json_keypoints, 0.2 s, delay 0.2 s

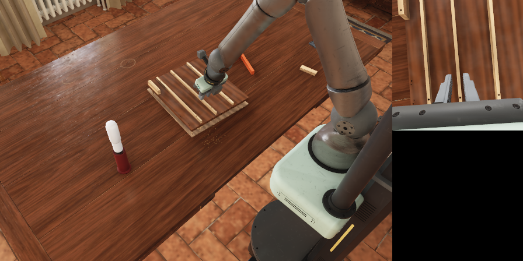R 518 102 89, 34 -3 -94, -10 -99 0, 20. Base. Camera -114 730 963, 47 -43 -77, -68 -73 0
{"arm": {"points": [476.3, 106.7, 201.3, 519.7, 122.1, 88.7, 515.6, 82.8, 88.7]}, "base": [0.0, 0.0, 0.000]}

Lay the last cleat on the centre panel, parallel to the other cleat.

{"arm": {"points": [475.4, 106.0, 220.9, 518.6, 121.5, 108.3, 514.5, 82.2, 108.3]}}
